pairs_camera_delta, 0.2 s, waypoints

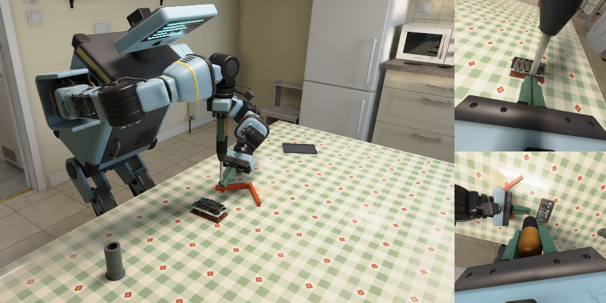R -16 -52 1127, -2 91 41, -10 41 -91, 34. L -13 104 1210, -48 73 -48, -84 -24 48, 2. Base. Camera 1429, 3 -91 -41

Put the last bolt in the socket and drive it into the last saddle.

R: position x=+0 y=-1 z=+0 grip=-34 | L: position x=+0 y=-2 z=-1 grip=-1 | base forward=+0 left=+0 turn_left=+0.0
